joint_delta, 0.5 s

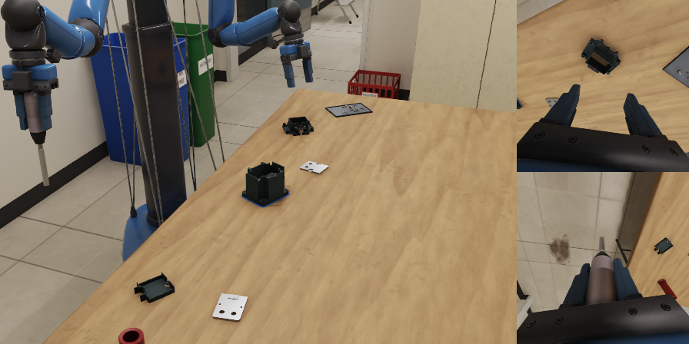R joints 42 44 75 -1 -109 -1, 533 -620 307, 10 -12 -99, 67 75 -2, 35. L joints 13 -13 130 3 -102 -11, 383 274 172, 27 0 -96, 0 100 0, 70. Torso joints 737. Base. Camera 1661 -916 737, -70 55 -46, 63 78 -2

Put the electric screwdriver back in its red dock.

R499501498500500500492 L500501499500500500500 B530422551
